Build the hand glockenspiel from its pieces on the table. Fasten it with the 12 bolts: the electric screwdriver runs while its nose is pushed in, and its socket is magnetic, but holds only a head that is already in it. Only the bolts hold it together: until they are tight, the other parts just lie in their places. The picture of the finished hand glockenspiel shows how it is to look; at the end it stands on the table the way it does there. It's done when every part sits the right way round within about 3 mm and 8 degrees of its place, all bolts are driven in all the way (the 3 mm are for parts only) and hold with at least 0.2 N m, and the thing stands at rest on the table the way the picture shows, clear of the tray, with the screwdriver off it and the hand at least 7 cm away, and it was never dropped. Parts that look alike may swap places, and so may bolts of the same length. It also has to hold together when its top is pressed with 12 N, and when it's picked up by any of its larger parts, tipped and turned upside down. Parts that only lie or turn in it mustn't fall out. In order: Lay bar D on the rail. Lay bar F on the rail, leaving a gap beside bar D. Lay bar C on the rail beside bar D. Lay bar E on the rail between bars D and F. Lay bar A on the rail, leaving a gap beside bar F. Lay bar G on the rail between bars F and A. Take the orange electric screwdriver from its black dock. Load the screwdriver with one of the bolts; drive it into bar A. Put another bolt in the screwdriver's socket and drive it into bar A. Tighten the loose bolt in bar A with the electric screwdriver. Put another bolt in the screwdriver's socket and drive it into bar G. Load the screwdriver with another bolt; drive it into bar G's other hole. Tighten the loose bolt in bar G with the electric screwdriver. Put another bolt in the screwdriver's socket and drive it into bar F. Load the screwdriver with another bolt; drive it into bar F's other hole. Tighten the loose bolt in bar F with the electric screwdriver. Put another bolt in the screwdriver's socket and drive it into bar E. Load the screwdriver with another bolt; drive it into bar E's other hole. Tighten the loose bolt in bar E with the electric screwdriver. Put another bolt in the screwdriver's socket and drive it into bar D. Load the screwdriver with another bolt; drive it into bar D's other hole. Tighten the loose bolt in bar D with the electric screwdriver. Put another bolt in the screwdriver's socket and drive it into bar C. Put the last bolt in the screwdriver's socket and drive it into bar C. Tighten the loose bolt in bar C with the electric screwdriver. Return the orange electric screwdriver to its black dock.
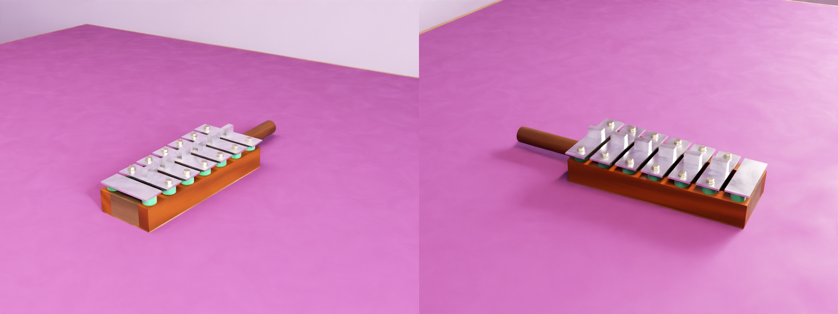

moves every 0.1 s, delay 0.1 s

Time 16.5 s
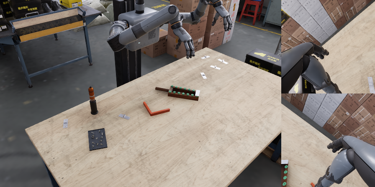C536 R563654559500600500561500421096t517487622i529606623m506607625r482607621e467640560 L638653652500600500439500579096t517513622i529394623m506393625r482393621e609667736

R513499509500497500500 L503500517500497500500
R510500507499497499500 L502500513501497500500
R505501503 L501500507
hold
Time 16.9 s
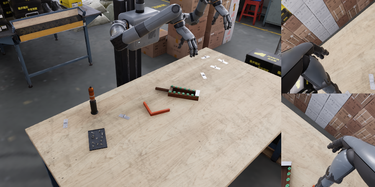C536 R568654562500600499564500423096t517487622i529606623m506607625r482607621e471639560 L639653658500600500436500576096t517513622i529394623m506393625r482393621e607668738

R500500500
hold
hold
hold
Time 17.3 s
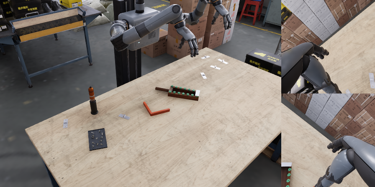C536 R568654562500600500564499423096t517487622i529606623m506607625r482607621e471639560 L639653658500600500436500576096t517513622i529394623m506393625r482393621e607668738

hold
hold
hold
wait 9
Lm500512501r501507501
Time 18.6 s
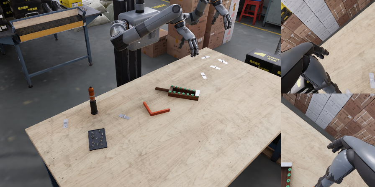C536 R568654562500600500564499423096t517487622i529606623m506607625r482607621e471639560 L639653658500600500436500577096t517513622i529394623m506393625r482393621e607668739

Lm500543489r503532498
Li500501500m500559465r505561475
Lm500545456r504557450
Lm500521466r502532453
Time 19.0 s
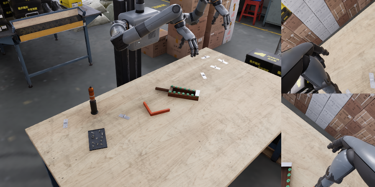C536 R568654562500600500564499423096t517487622i529606623m506607625r482607621e471639560 L639653658500600500436500576073t517513622i529395624m506451594r487453597e607668739

hold
Lm500502493r500501492
Lm500500495r500500495
Lr500499496
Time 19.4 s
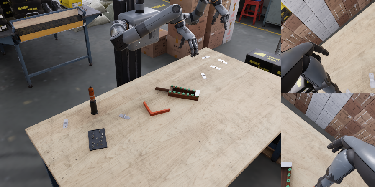C536 R568654562500600500564499423096t517487622i529606623m506607625r482607621e471639560 L639653658500600500436500577071t517513622i529395624m506456577r487461569e607668738

hold
hold
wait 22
R499501500502500500500 L500503500t500498501i500501501
R498502499505501499500 L499508499500501500500e495498509
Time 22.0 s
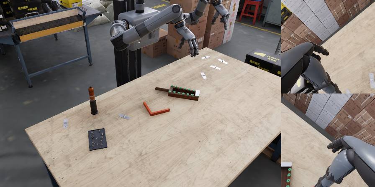C536 R568654562500600500564500424096t517487622i529606623m506607625r482607621e471639560 L639653658500600500436500576071t517513622i529395624m506456575r487460567e607669739

R495504496509502497500 L498516497500502500500t500496501i500505501e493500513
R492507495514503495500 L496524496500502500500t500497501
R490510493519505494500 L496532495500503500500t500493501i499507501
R489512492522506492500 L495539494500504500500t500495501i500503501
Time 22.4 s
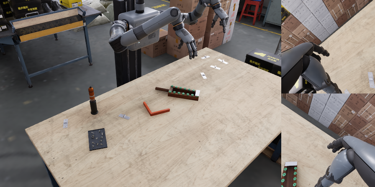C536 R565656561506598517562509422096t517487622i529606623m506607625r482607621e466645559 L638661657500600500438500578064t517509623i528400625m506456575r487460567e603672743

R488515493524506492500 L495544494500504500500t500490502i500509502m500500499r500500499
R487515493525507492500 L495545494500504500500t500480502i498520502m500500497r500500497
R487514493526508493500 L495546493500505500500t500477501i498522501
R488515493526508494500 L495546493500505500500t501471499i498527498m500500497r500500497
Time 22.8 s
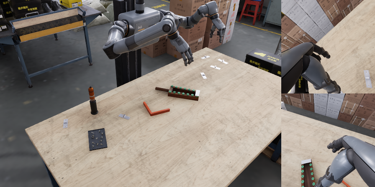C536 R561662559521584549556531423096t517487622i529606623m506607625r482607621e456656559 L636681654500600501443500582040t517493626i527416627m506456573r487460565e597683746

R488515493526509495500 L495546493500504500500t501484498i499514498m500500497r500500497
R488515494526510497500 L495547494499504500500t502481494i499517494m500500497r500500497
R488515495526510498500 L495546495499505500500t501494496i500504497m500500497r500500497
R489515496525510498500 L495546495500505500500t501493496i500507496m500500497r500500497
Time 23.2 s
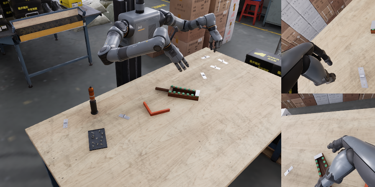C536 R556668557534558574549557433096t517487622i529606623m506607625r482607621e448665561 L634701651500600500449500586003t519467622i525439623m506456570r487460561e590690749

R489514495525510499500 L495546494500504500500t499504500i500496501m500500497
R489514495525511498500 L495545493500504500500t500498499i500502499m500500497r500499497
R489514496525512498500 L495541493499504500500t499504500i500496501m500500497
R489514497525513500500 L495535495500504500500t500497499i500503499m500500497r500499498
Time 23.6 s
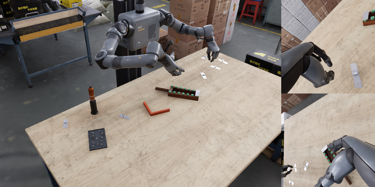C536 R552673555549525583541578452096t517487622i529606623m506607625r482607621e441675565 L632721648500600501455499589002t519466620i525440622m506456566r487459558e585695750

R489513498524513503500 L496528497t499504501i500497501m500500497r500499498
R490513499522513506500 L498519498499502500500t500497499i500503499m500499498r500499499
R490512498522513509500 L499512499t500496499i500503499r500499500
R490511499522513509500 L499505499i500505498m500499500
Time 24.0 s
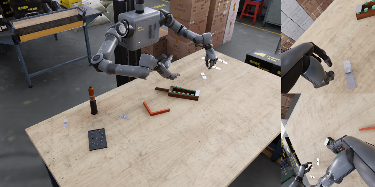C536 R547678554565500576528593476096t517487622i529606623m506607625r482607621e435679569 L630732647500600500459500591002t518466620i525440622m506455563r486458556e583697749

R491511499523513507500
R491511499524512503500 Li500501500m500500501
R491511499523512500500
R491512500523514498500
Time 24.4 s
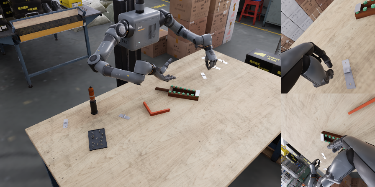C536 R544682553579482558518598506096t517487622i529606623m506607625r482607621e428684575 L630733646500600500459500591000t518463619i524444621m506455563r486457556e583697749

R491511500523515499500
R490511500523515502500
R490510500522515504500
R491509501521515507500
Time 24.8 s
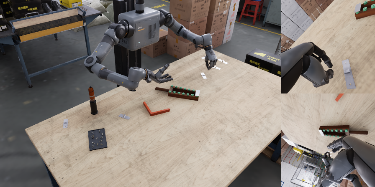C536 R540687552590467529522591535096t517487622i529606623m506607625r482607621e420689583 L630733646500600500459500591000t518462619i524443621m506455563r486457556e583697749

R492508501521515509500
R492507501520514512500
R492507501520513512500
R492507500522514508500
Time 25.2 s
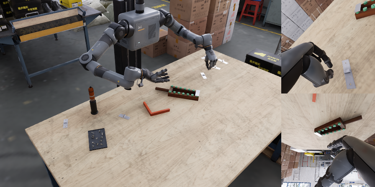C536 R537690551597477499519580558096t517487622i529606623m506607625r482607621e411683587 L630733646500600500459500591000t518462619i524443621m506455563r486457556e583697749

R493507500523514504500
R494507500523513500500
R494508500523513497500
R493508500523515496500
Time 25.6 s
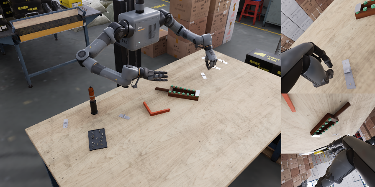C536 R534694550595487472530556577096t517487622i529606623m506607625r482607621e407684592 L630733646500600500459500591000t518462619i524443621m506455563r486457556e583697749

R493508500522516497500
R493507500522516500500
R493506500522516503500
R494506500521515505500
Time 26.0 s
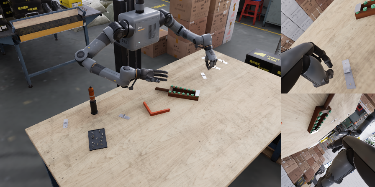C536 R530698549585499447551528582096t517487622i529606623m506607625r482607621e402683598 L630733646500600500459500591000t518462619i524443621m506455563r486457556e583697749

R494506499521515506500
R494506499522515508500
R495506499522515507500
R495506498522515504500
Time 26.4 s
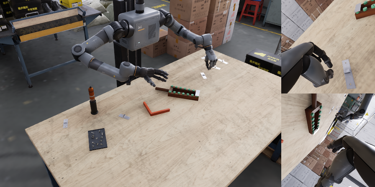C536 R527701548569528434567508574096t517487622i529606623m506607625r482607621e399670595 L630733646500600500459500591000t518462619i524443621m506455563r486457556e583697749

R494506498522515502500
R494506497522515502500
R494506497522516502500
R494507497522516503500
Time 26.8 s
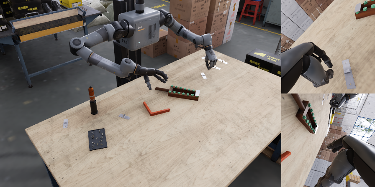C536 R524705547552553433583488555096t517487622i529606623m506607625r482607621e399659592 L630733646500600500459500591000t518462619i524443621m506455563r486457556e583697749

R495507497521516504500
R495506496521517505500
R495506496521517506500
R496506496519516507500
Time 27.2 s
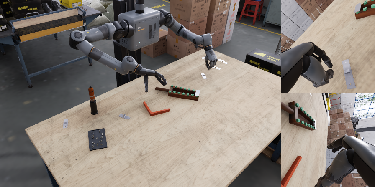C536 R521709546532577444594480526096t517487622i529606623m506607625r482607621e404643587 L630733646500600500459500591000t518462619i524443621m506455563r486457556e583697749

R496505495518515507500
R495504493517515506500
R494506495516514507500
R494507497518514506500
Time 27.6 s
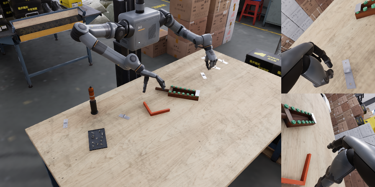C536 R518712544512592462599487499096t517487622i529606623m506607625r482607621e409637583 L630733647500600500459500591000t518462619i524443621m506455563r486457556e583697749

R494507496520515504500
R495507496519515503500
R496506497517513502500
R496504497513510501500
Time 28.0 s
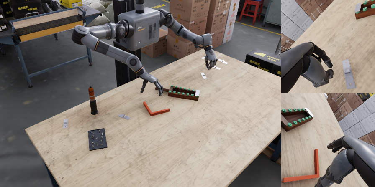C536 R515715543500599488597497475096t517487622i529606623m506607625r482607621e411641581 L630733646500600500459500591000t518462619i524443621m506455563r486457556e583697749

R497503497509507500500
R498501498504504500500
R500500500501502500500
hold
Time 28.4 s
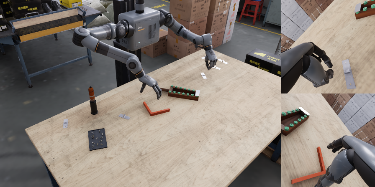C536 R514716542500600500594500466096t517487622i529606623m506607625r482607621e411642580 L630733646500600500459500591000t518462619i524443621m506455563r486457556e583697749

hold
hold
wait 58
Lt500502500i500498500m500500499
L500495500t500505501i501495501r500499499
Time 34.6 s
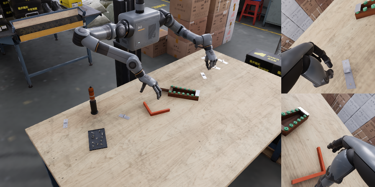C536 R514716542500600500594500466096t517487622i529606623m506607625r482607621e411642580 L630733646500600500459500591000t518463619i524443621m506455563r486457556e583697749

L500489500t500503501i500498501
L500486500t500508503i501492503m500500502r500500501
L500487500t499524506i503474506m500502507r500501505
L500491500t499541503i504461503m500501507r500503509
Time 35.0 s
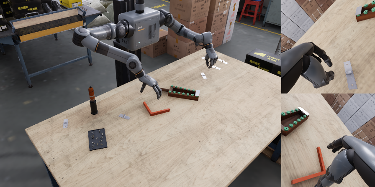C536 R514716542500600500594500466096t517487622i529606623m506607625r482607621e411642580 L630728646500600500459500591014t518473623i526431625m506456565r486457557e584696749

Lt499536500i503464498m500502508r500502506
Lt499525496m500499506r500501505
Lm500499505r500501504
hold
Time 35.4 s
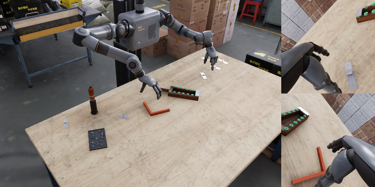C536 R514716542500600500594500466096t517487622i529606623m506607625r482607621e411642580 L630727646500600500459500591068t517511622i529396624m506456574r487460565e585695749

Li500499500m500500501
hold
Li500501501
Lt506498501i500502501m500500501
Lt534476502i499509500m500497509r500499504
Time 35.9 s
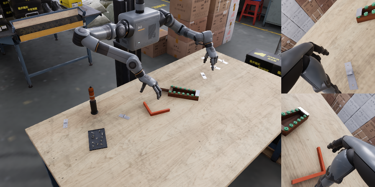C536 R514716542500600500594500466096t517487622i529606623m506607625r482607621e411642580 L630727646500600500459500591070t517512622i529395624m506456575r487460567e585695749

Lt556445490i498521493m500487521r500494516
Lt551418469i498522485m500471529r499479530
Lt519416458i499515482m500467525r498468531
Lt497445468i500502489r498469521
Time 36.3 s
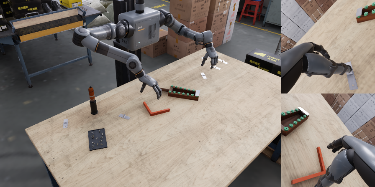C536 R514716542500600500594500466096t517487622i529606623m506607625r482607621e411642580 L630727646500600500459500591004t579448605i527419614m506437601r486449591e585695749

Li500497495m500486506
Lt493492495i500498497m500492502r499490503
Lt495494497
hold
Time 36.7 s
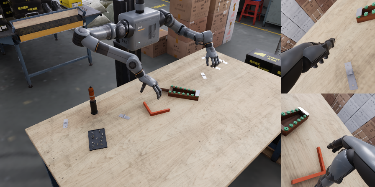C536 R514716542500600500594500466096t517487622i529606623m506607625r482607621e411642580 L630727646500600500459500591000t570409581i527419605m506417611r484423605e585695749

hold
hold
Lt501502501i500499502
Lt510520514i500494511m500497503r500498502
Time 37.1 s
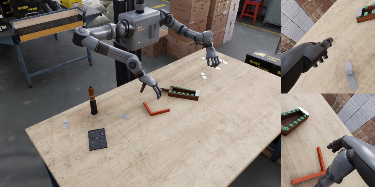C536 R514716542500600500594500466096t517487622i529606623m506607625r482607621e411642580 L630727646500600500459500591000t567405580i527419605m506415611r484421606e585695749

Lt506553532i501484518m500491508r499492508
Lt479580541i502478515m500485511r499482513
Lt444587529m500485509r498480512
Lt449560513i500494502m500491505r499484507
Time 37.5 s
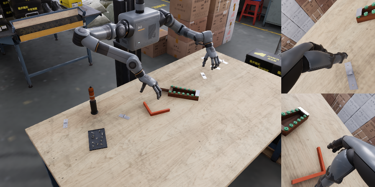C536 R514716542500600500594500466096t517487622i529606623m506607625r482607621e411642580 L630727646500600500459500591066t554480623i529396623m506400622r483404619e585695749

Lt465533499m500494502
Lt485512497i500499500m500496501r500495500
Lr500497500
hold
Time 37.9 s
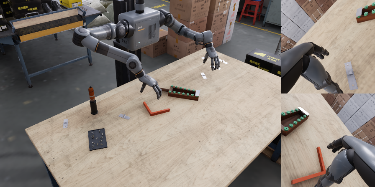C536 R514716542500600500594500466096t517487622i529606623m506607625r482607621e411642580 L630727646500600500459500591096t517512622i529394624m506393624r482394621e585695749

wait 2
Lm500502500
Lm500520499r501510501
Lm500544486r504542495
Li500501500m500555464r505563468
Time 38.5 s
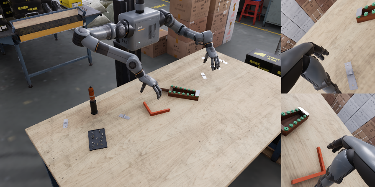C536 R514716542500600500594500466096t517487622i529606623m506607625r482607621e411642580 L630727646500600500459500591091t517513622i529394623m506415622r483409622e585695749

Lm500541457r504552448
Lr501524454
Lr500504476
Lm500502494r500500492
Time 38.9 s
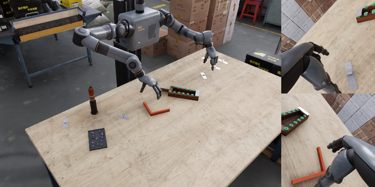C536 R514716542500600500594500466096t517487622i529606623m506607625r482607621e411642580 L630727646500600500459500591071t517513622i529395624m506456580r487460570e585695749

Lm500500495
hold
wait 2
L500501500t500496501i499509501
L500505500t500490502i499510502
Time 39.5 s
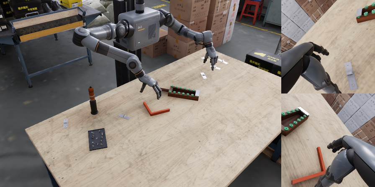C536 R514716542500600500594500466096t517487622i529606623m506607625r482607621e411642580 L630727646500600500459500591070t517513622i529395624m506456575r487460567e585695749

L500508500t500489501i499512501
L500510501t500489501i499513494
L500510501t500490495i499511491
L500509500t500488489i499511486
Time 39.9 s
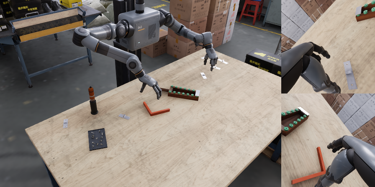C536 R514716542500600500594500466096t517487622i529606623m506607625r482607621e411642580 L630730647500600500459500591048t517500624i527414622m506456575r487460567e584696749

L500507500t500487485i499510489
L500504500t500489488i499511493
Lt500490494i499510498
Lt500490498i499510500
